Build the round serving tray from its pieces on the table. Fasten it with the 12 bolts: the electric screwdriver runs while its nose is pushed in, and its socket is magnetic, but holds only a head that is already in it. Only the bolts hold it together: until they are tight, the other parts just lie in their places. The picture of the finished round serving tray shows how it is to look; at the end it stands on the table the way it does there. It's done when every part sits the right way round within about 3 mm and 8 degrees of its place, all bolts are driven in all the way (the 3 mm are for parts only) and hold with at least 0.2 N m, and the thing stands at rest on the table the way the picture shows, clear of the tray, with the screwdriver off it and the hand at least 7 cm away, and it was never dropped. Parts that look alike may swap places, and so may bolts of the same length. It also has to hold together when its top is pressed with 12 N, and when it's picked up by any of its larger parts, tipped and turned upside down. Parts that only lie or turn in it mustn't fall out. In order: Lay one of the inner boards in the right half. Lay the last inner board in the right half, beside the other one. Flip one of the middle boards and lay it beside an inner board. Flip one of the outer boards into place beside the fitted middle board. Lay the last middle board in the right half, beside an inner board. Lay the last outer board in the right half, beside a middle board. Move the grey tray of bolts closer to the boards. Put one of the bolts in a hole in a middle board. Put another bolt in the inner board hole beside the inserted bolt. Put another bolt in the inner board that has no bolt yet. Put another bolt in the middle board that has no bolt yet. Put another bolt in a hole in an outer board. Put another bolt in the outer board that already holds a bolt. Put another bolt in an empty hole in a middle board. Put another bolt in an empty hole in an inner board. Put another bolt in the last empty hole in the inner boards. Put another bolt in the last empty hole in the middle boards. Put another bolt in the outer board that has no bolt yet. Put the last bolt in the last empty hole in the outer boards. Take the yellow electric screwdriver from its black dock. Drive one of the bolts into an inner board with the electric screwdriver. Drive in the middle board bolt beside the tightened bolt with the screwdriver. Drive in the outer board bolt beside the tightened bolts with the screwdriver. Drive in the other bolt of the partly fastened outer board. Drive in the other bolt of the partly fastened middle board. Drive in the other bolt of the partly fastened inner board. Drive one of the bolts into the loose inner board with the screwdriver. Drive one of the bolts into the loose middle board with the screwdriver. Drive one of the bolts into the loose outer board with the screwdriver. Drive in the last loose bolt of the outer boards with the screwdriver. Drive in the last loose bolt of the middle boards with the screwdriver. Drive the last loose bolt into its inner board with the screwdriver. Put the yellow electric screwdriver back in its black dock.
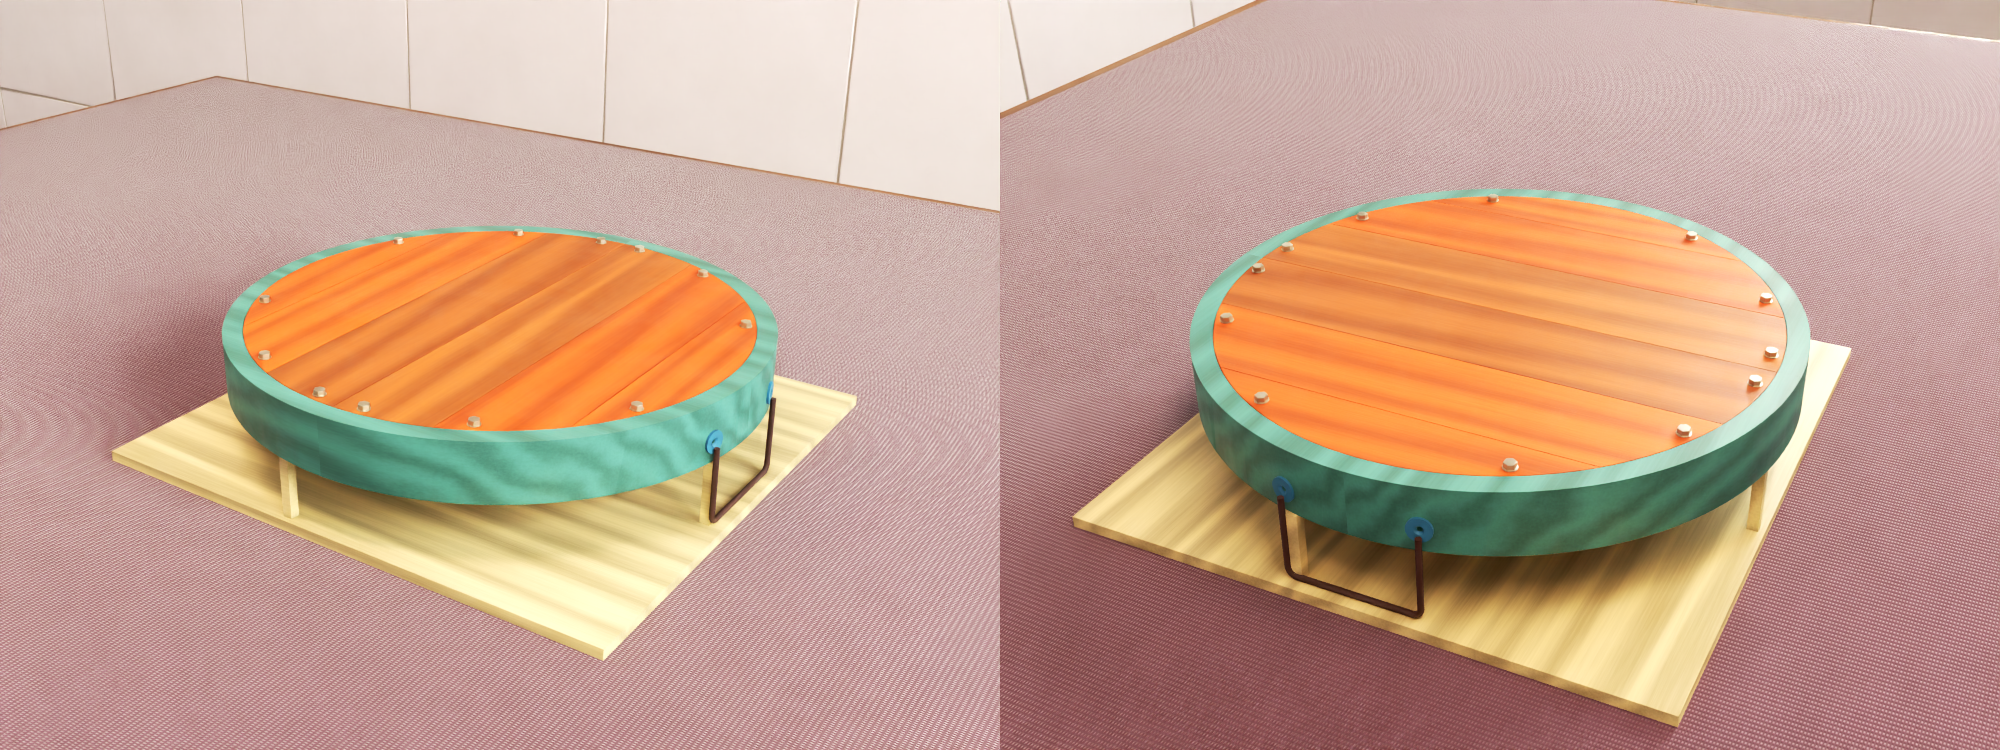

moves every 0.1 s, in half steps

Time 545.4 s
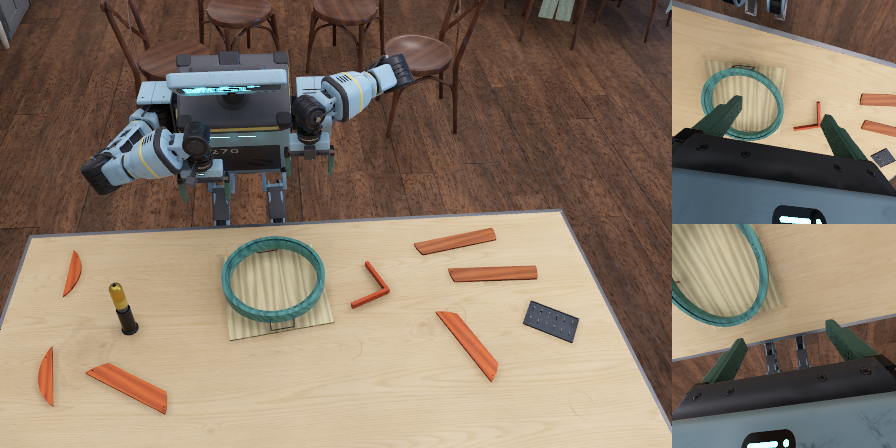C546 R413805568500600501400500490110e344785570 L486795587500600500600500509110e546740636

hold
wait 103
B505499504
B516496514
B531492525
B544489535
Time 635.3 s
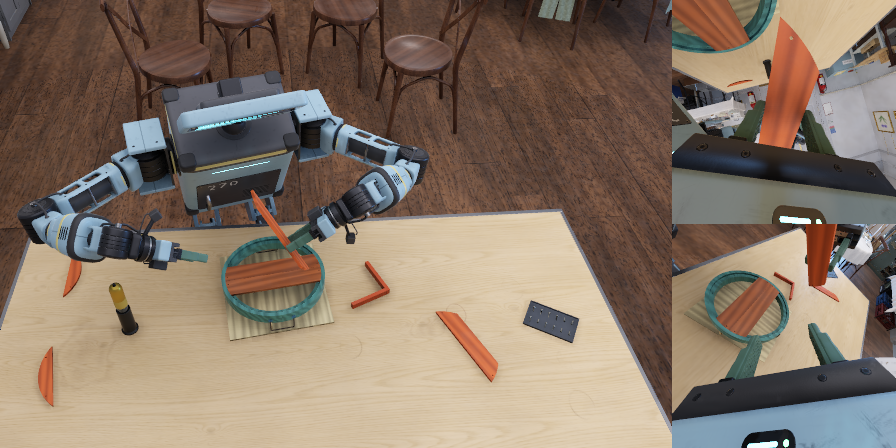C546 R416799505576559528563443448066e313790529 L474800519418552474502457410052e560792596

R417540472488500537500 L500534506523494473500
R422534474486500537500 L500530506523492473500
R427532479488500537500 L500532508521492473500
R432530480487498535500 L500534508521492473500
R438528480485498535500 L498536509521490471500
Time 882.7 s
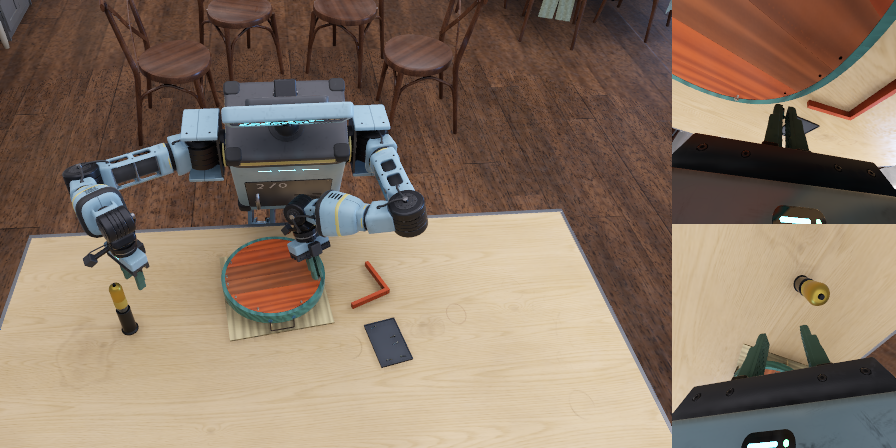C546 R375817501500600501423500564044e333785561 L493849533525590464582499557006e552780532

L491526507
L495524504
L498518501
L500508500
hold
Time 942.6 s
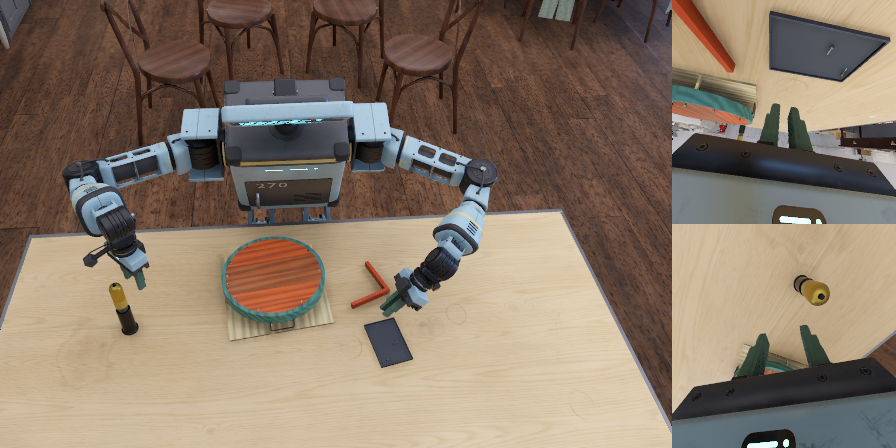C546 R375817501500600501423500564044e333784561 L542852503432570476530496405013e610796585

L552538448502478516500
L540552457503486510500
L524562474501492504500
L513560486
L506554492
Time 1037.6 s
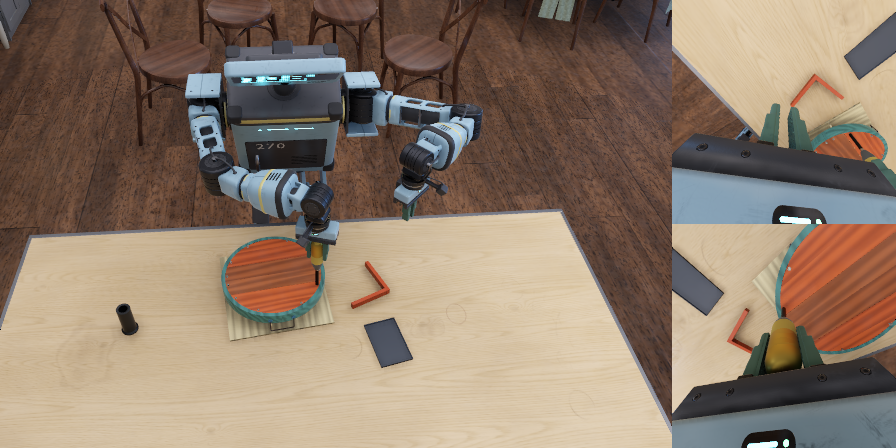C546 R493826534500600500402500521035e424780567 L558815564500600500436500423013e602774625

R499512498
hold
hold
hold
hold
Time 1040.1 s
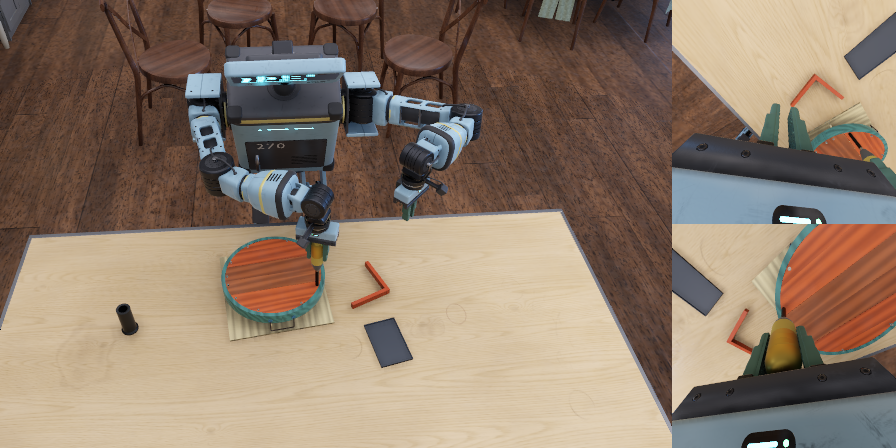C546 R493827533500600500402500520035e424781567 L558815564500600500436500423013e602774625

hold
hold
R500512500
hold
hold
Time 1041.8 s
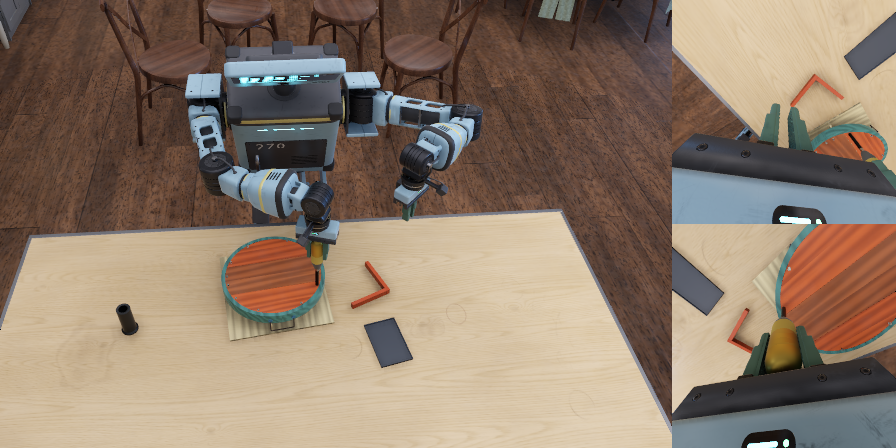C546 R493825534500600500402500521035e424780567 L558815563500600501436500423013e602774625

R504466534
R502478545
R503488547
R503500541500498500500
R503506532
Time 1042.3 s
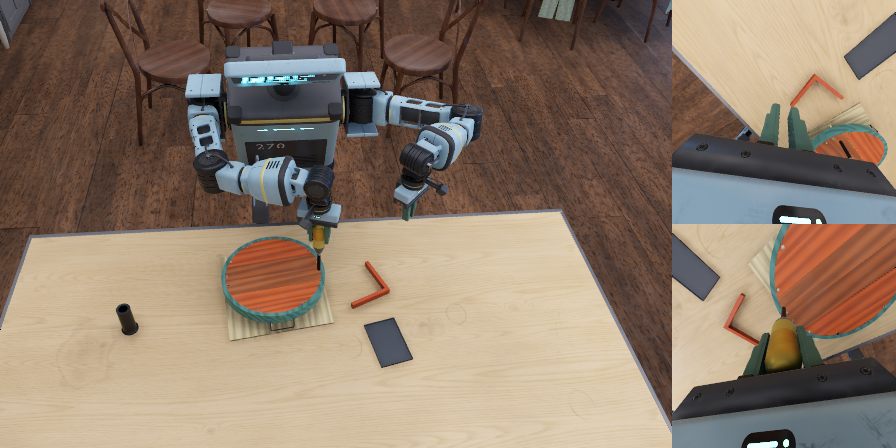C546 R494820545501600500402501520035e421778567 L558815563500600500436500423013e602774625

R502510520
R499514511
R499512502
R500504500
hold
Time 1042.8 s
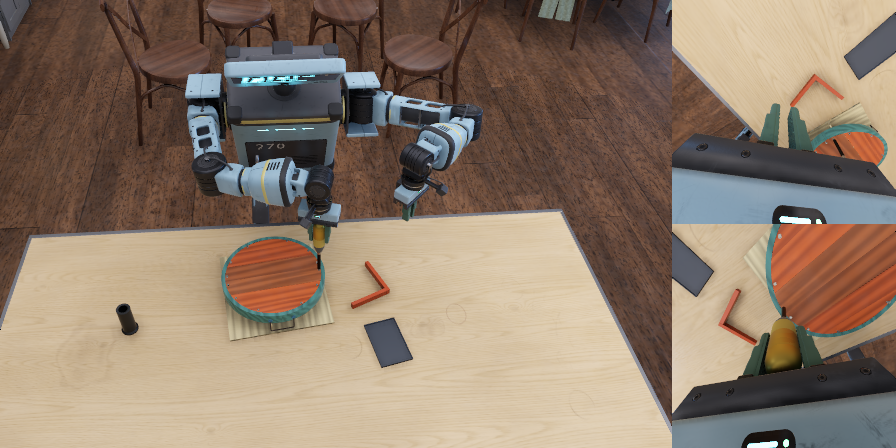C546 R494823547501600500402500520035e420780566 L558815563500600500436500423013e602774625

hold
hold
hold
hold
hold
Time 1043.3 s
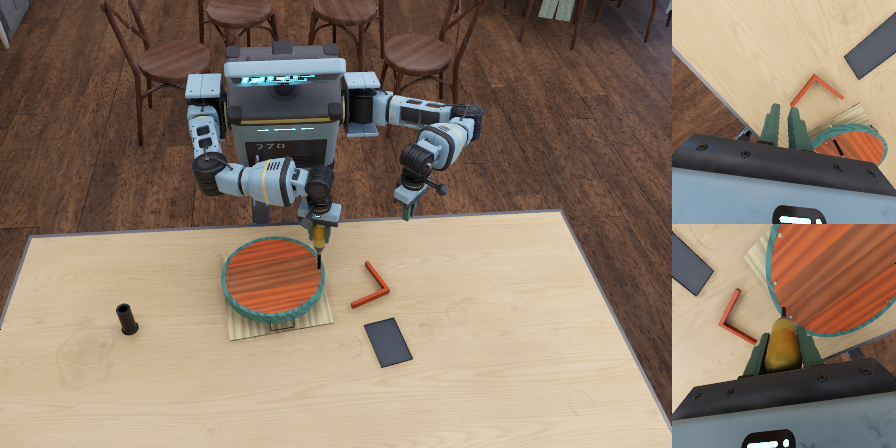C546 R495823547501600500402501520035e420780566 L558815563500600500436500423013e602774625

hold
hold
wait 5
R500500500
R500502500
R500504500
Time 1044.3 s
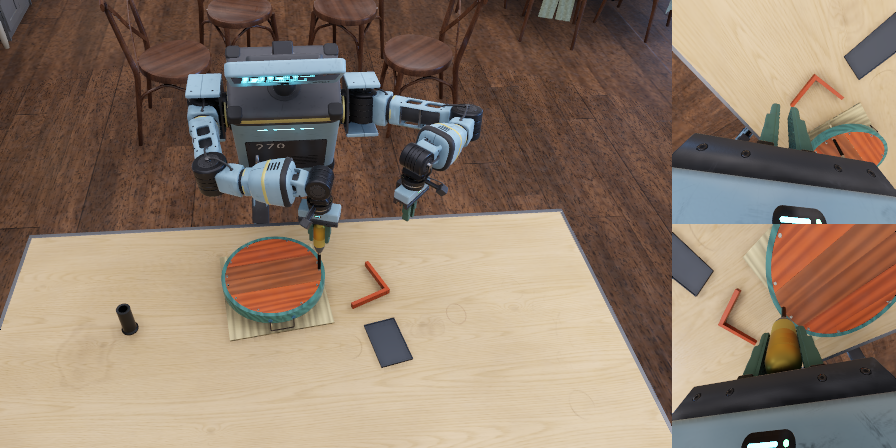C546 R495823547501600500402500520035e420780566 L558815563500600500436500423013e602774625

R500504500
R498504501
R500508500
R499512498
R499514498
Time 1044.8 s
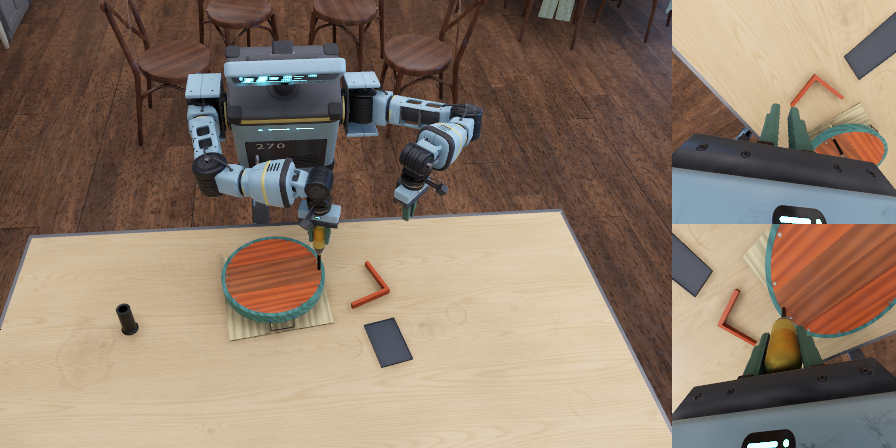C546 R494824547501600500402501520035e420780566 L558815563500600500436500423013e602774625

R500516500
R500514500
R502514499
hold
R500514500
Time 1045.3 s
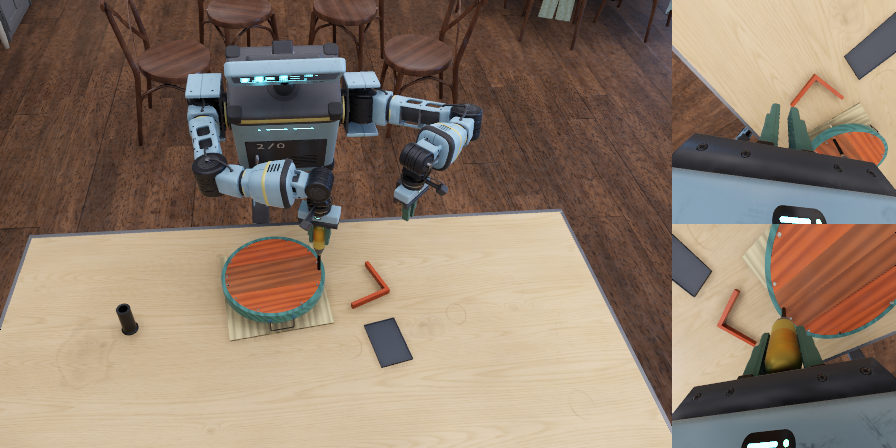C546 R495825547500600500402500520035e420781566 L558815564500600500436500423013e602774625

R500514500
hold
hold
hold
hold
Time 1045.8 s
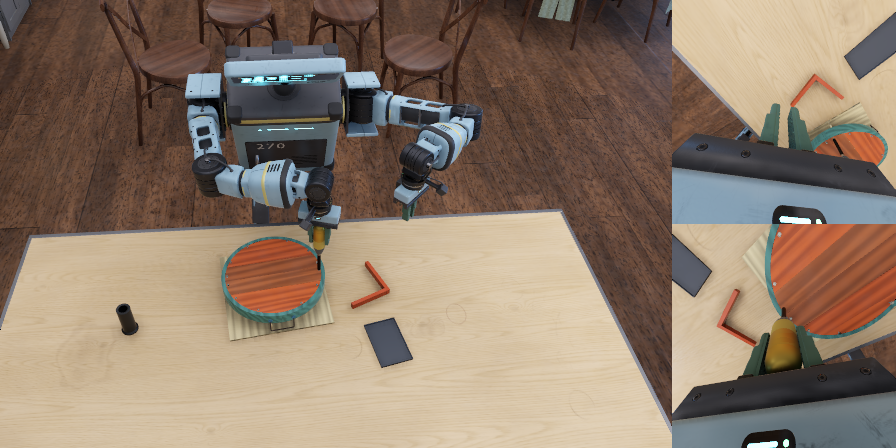C546 R494825547500600500402500520035e420781566 L558815564500600500436500423013e602774625

R502514499
hold
R500514500
hold
hold
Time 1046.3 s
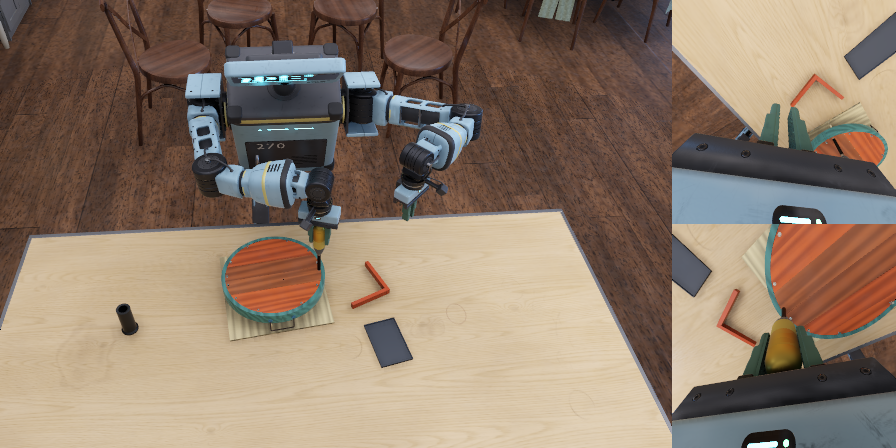C546 R495825547500600500402500520035e420781566 L558815564500600500436500423013e602774625

R500514500
hold
hold
R500510500
hold
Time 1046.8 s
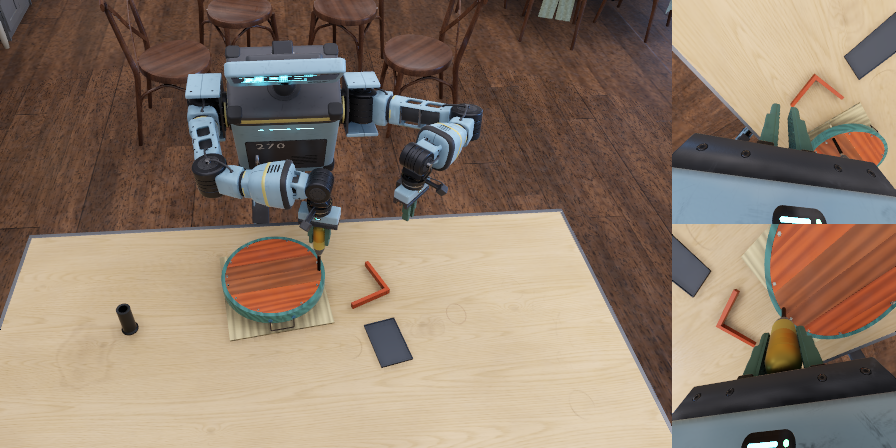C546 R494826547500600500402500520035e420781566 L558815564500600500436500423013e602774625

hold
hold
hold
hold
R500510500
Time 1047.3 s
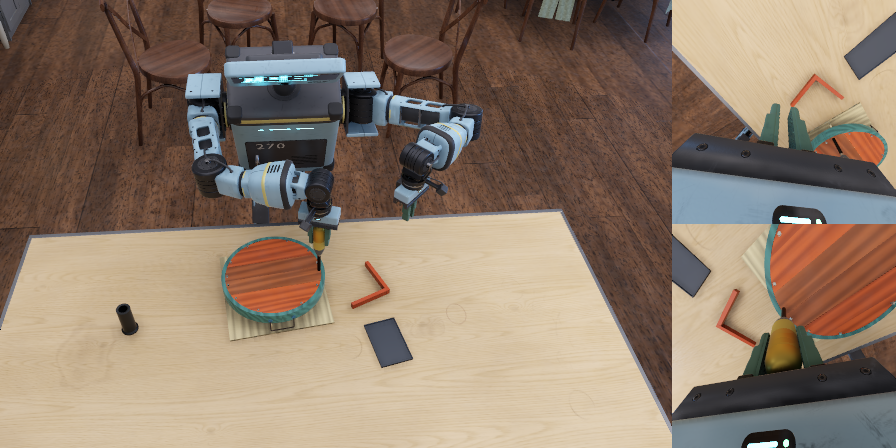C546 R494826547500600500402500520035e420781566 L558815564500600500436500423013e602774625

hold
R500510500
hold
R500510500
hold
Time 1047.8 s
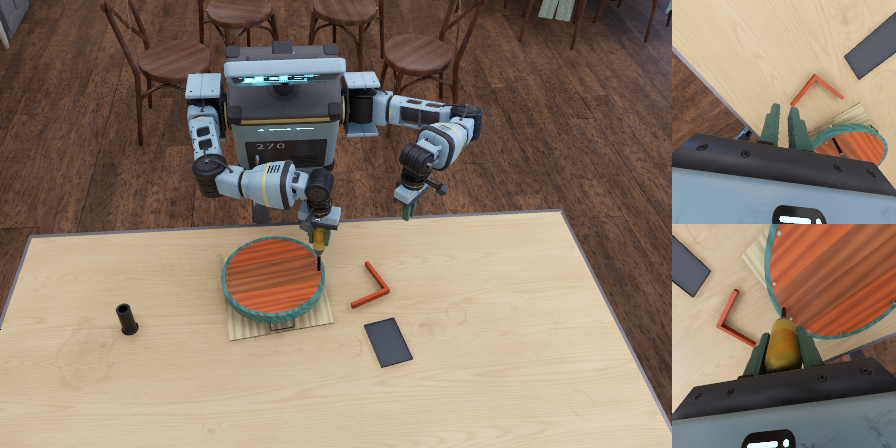C546 R494826547500600500402500520035e420781566 L558815564500600500436500423013e602774625

R500510500
hold
hold
hold
hold
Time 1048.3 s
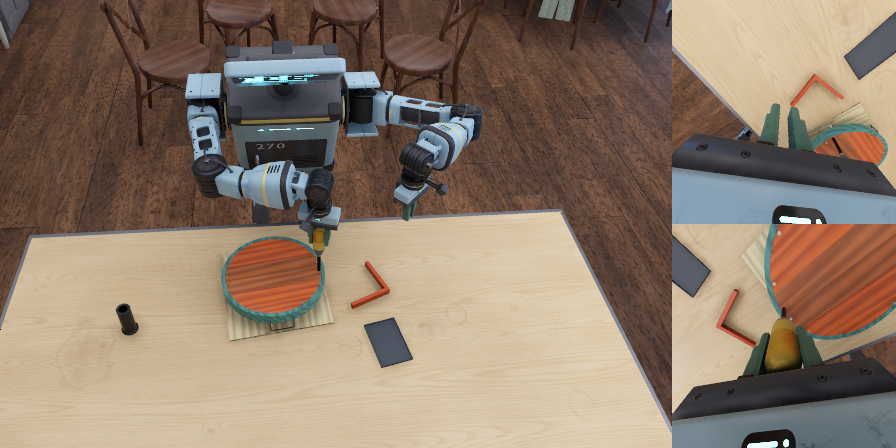C546 R494826547501600500402501520035e420781566 L558815564500600500436500423013e602774625

R500510500
hold
hold
hold
R500510500
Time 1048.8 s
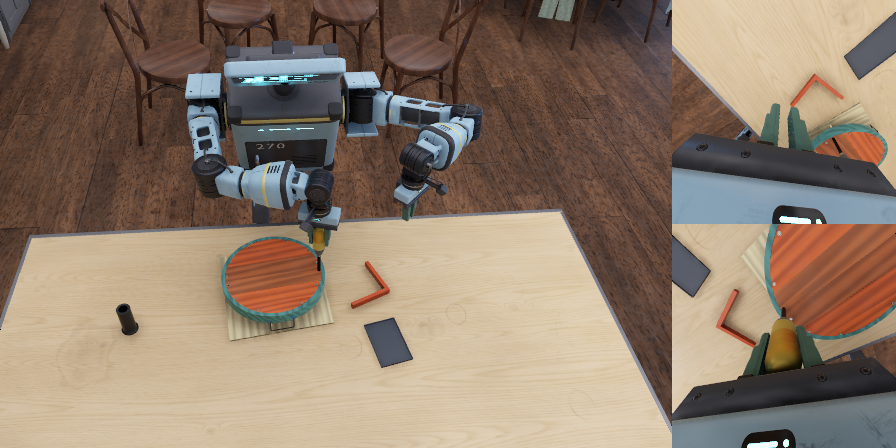C546 R494826547501600500402500520035e420781566 L558815564500600500436500423013e602774625

hold
R499512498
hold
hold
hold
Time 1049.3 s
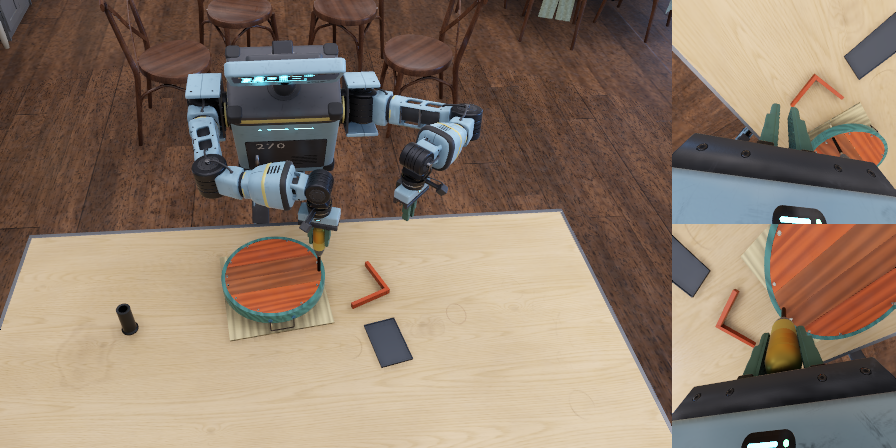C546 R494827547501600500402501520035e420782566 L558815564500600500436500423013e602774625

R500512500
hold
hold
hold
hold
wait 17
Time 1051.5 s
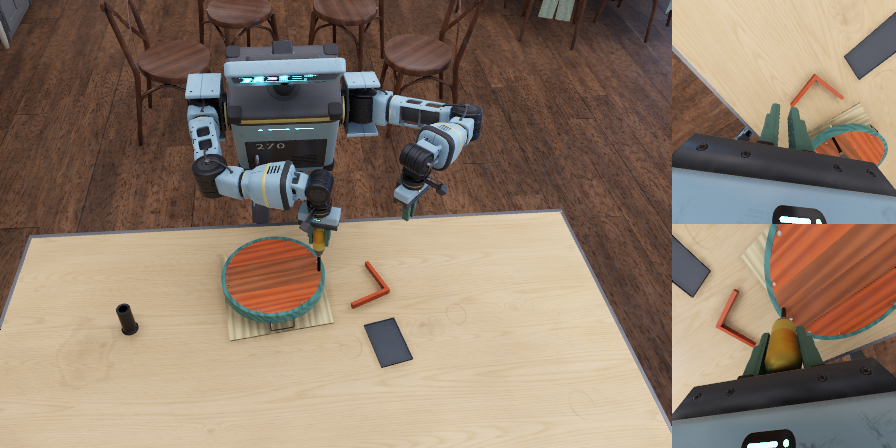C546 R494827547501600500402501520035e420782566 L558815564500600500436500423013e602774625

hold
hold
hold
hold
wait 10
R500510500
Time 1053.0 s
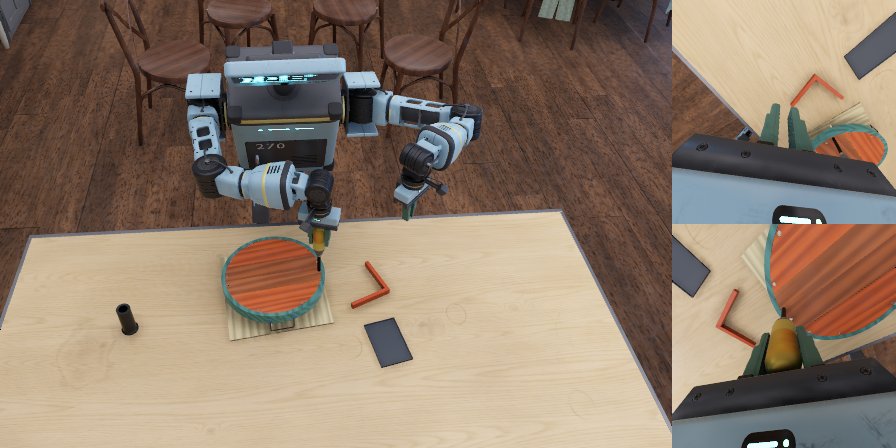C546 R494827547501600500402501520035e420782566 L558815564500600500436500423013e602774625

R500494500
R499472502
R495464512
R493464525
R492484531
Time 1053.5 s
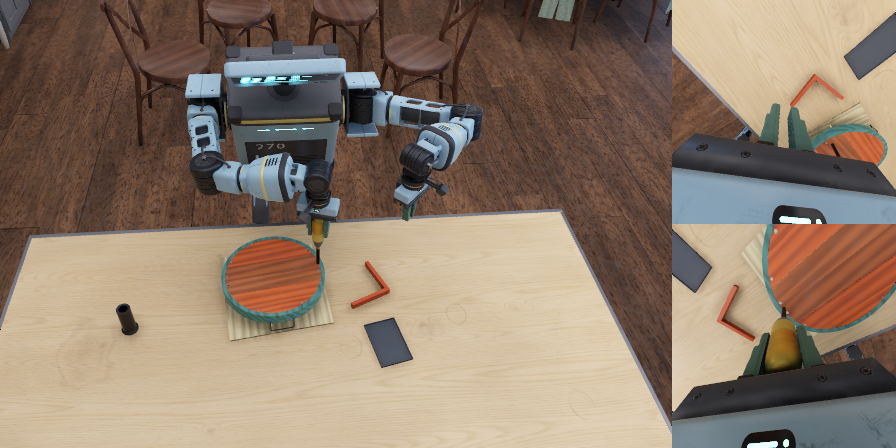C546 R493820551501600500402501520035e418778566 L558815563500600500436500423013e602774625

R492500529
R495512520
R498514509
R499510502
hold
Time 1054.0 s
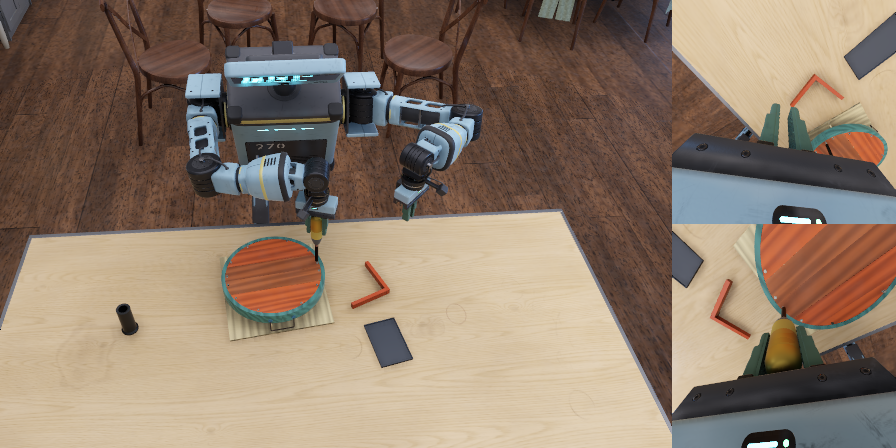C546 R492823555501600500402501520035e416780566 L558815563500600500436500423013e602774625

hold
hold
hold
hold
hold
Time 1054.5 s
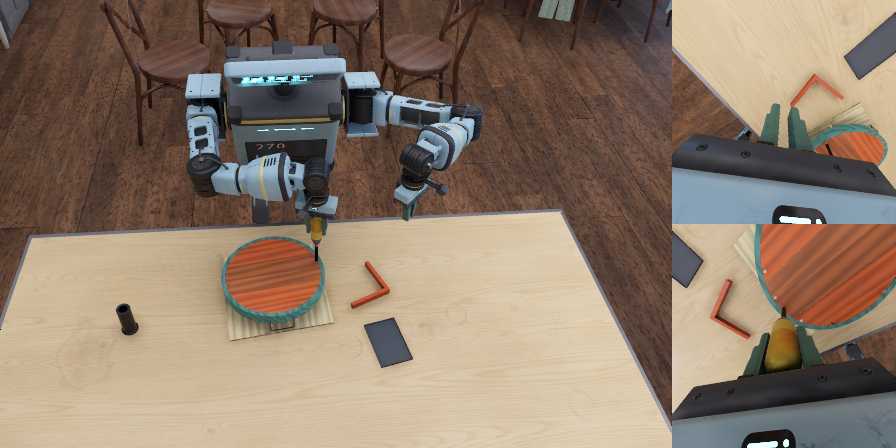C546 R492823555501600500402500520035e416780566 L558815563500600500436500423013e602774625

hold
hold
hold
hold
hold
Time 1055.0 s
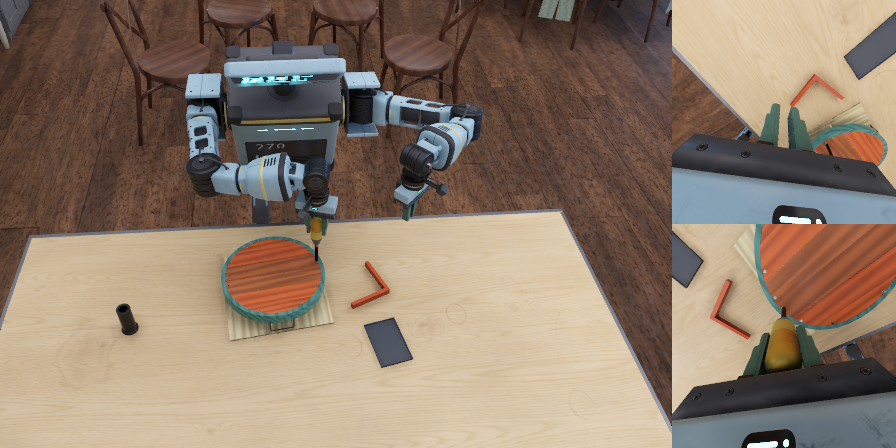C546 R492823555501600500402500520035e416780566 L558815563500600500436500423013e602774625

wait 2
R502500499
R504502499
R502504499
R502504499
R502504499
